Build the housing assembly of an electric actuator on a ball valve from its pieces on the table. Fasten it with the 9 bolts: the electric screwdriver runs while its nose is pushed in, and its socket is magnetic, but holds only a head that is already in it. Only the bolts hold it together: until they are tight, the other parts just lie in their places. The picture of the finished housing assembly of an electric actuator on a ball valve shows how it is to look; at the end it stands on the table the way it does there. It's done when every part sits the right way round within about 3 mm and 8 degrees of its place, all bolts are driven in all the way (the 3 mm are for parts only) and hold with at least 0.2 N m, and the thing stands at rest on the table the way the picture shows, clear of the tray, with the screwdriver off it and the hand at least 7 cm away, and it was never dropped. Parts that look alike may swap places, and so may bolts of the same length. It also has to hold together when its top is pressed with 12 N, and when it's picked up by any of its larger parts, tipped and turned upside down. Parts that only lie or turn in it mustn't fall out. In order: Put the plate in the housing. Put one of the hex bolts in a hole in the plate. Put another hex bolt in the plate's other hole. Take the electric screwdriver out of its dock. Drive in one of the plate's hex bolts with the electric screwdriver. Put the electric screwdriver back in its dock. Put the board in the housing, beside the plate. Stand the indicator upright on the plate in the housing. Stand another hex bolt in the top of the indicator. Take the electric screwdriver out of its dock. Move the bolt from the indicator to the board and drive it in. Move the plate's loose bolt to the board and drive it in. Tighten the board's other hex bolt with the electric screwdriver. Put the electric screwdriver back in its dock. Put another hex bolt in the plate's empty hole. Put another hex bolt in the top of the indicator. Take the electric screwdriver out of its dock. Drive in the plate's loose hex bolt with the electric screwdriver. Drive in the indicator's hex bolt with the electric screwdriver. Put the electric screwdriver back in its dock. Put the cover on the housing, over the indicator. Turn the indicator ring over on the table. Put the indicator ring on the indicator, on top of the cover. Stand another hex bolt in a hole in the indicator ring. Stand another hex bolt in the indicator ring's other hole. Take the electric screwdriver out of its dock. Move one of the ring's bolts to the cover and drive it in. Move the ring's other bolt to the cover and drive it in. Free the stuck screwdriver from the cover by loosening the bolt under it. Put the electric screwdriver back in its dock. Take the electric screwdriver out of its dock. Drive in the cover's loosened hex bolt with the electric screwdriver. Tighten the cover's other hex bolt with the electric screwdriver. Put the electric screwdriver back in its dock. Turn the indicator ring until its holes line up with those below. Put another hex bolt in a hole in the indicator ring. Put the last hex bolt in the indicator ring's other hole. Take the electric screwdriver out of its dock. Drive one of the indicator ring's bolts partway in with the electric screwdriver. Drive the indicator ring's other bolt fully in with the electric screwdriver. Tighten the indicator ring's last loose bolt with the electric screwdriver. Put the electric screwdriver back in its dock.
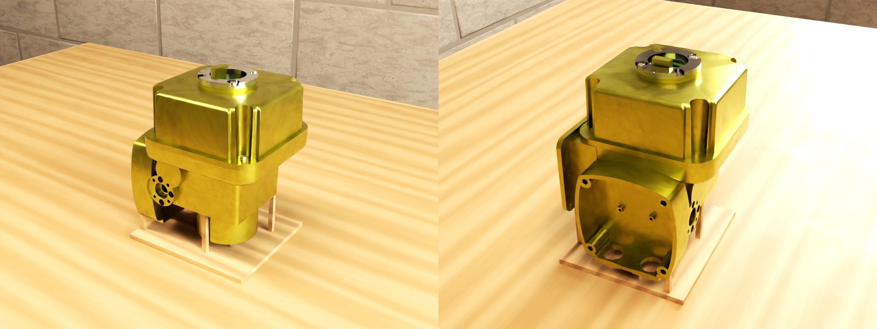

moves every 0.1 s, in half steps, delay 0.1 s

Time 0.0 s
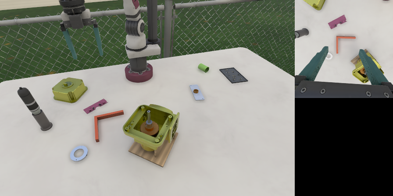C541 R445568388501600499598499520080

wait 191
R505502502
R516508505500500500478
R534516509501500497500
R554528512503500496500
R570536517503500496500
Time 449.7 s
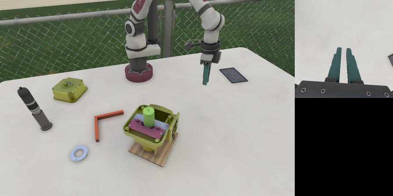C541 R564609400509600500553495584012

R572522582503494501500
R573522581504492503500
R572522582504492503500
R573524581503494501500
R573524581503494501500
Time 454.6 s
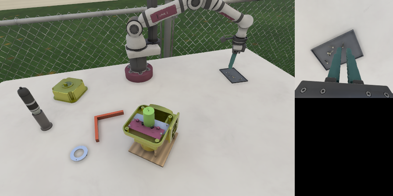C541 R619632463500600501538499593012

R503536496
R501530497
R502522499
R502514499
R503510501
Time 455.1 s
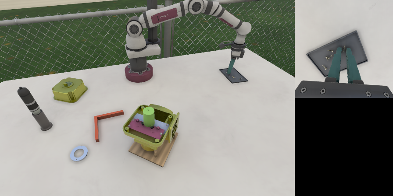C541 R620639462500600501538499593012

hold
hold
R500500500500502500488
hold
hold
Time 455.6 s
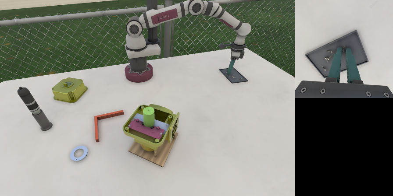C541 R620640462500600501539499592006

hold
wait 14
R500496500
R500490500
R500484500500506500500
R500478500500514500500
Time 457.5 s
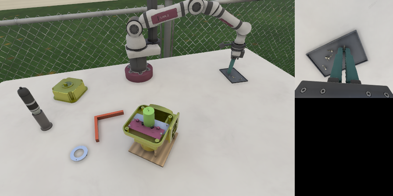C541 R620638462500600501540499592006

R502478499500530500500
R504480498500544500500
R504488498500558500500
R503494496500568500500
R504498495500572500500
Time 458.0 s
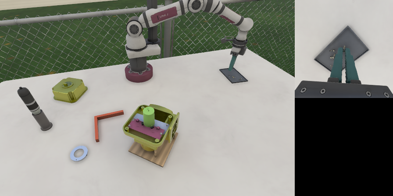C541 R620634462500600501575499567006

R505500497500572500500
R505500497500572500500
R505498497500572500500
R505496497500574500500
R505498497500574500500
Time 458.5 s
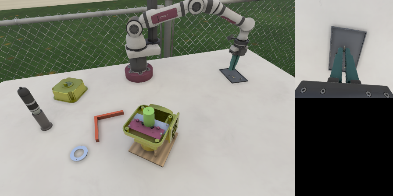C541 R622633461500600501600500507006

R505500497500572500500
R504500498499568498500
R504502498499556498500
R504508498500544500500
R503516496500528500500
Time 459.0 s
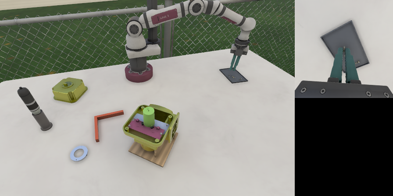C541 R622634460500600500588500453006

R501520497500514500500
R500522500
R500518500
R500514500
R500510500
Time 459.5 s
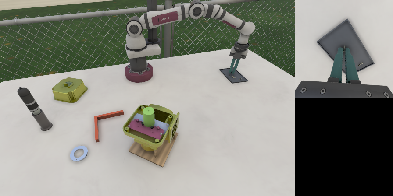C541 R623639460500600500585501448006

hold
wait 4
R500500500500500500515
R500500500500500500506
hold
hold
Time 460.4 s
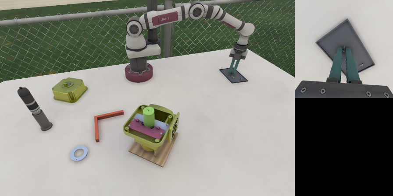C541 R623639460500600500585501448012

hold
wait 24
R500496500
R500492500
R496484502505500502500
R489478508514498504500
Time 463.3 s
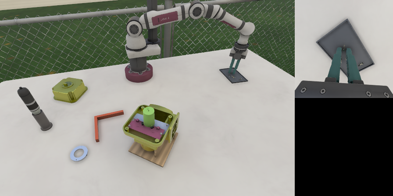C541 R622638460499600502585502448012

R476472518527494504500
R464468531541492505500
R461466537556490504500
R465466540567492498500
R476468536570496487500
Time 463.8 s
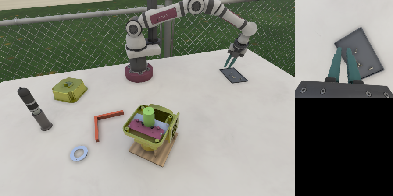C541 R614629468497592540588521459012

R494472526571502475500
R510480510566508467500
R524490494560516459500
R534500475549522453500
R539512458539528454500
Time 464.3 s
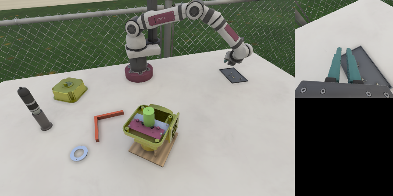C541 R618625468526554580591513461012

R535522456528528460500
R527528462520522469500
R516528475510514481500
R507522487504508491500
R502514495
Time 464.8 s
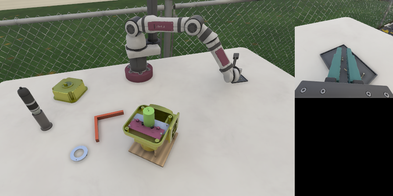C541 R624631460549533581586500448012

hold
R500502500
hold
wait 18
R500504500
R498508501500502500500
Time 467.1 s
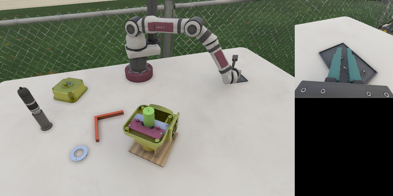C541 R624632460550533580585500448012

R496514502500504500500
R496520502500506500500
R496522502
R498522501500502500500
R501516502
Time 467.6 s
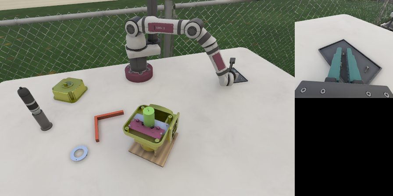C541 R623637461552533579583500445012

R501510502
R500506500
hold
hold
R498504501498500501488
hold
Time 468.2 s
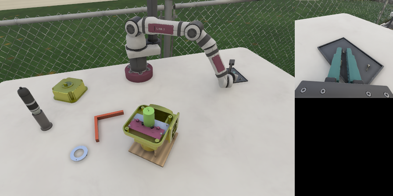C541 R623638461553532579583500445012

hold
hold
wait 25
R500500500
R500494500
R494482497
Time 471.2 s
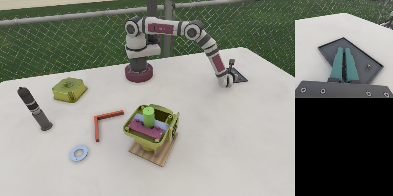C541 R623638461553533578583500444006

R483470493498500501500
R465462482496498502500
R446458472493496504500
R430456463488494504500
R417458461487494505500
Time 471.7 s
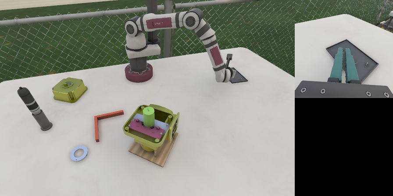C541 R613628455552538576583498445006

R411460457488494507500
R409460454486494508500
R410460451484494509500
R411460448483496511500
R411462446484496513500
